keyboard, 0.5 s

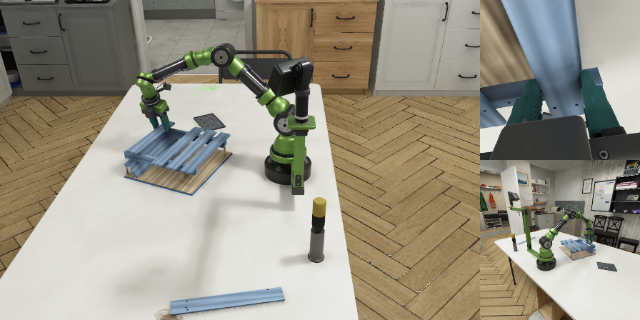R -336 858 1678, 12 96 25, -89 0 45, 43. Camera 971, -2 52 85, 100 3 0

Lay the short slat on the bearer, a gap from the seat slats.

> f5 x10
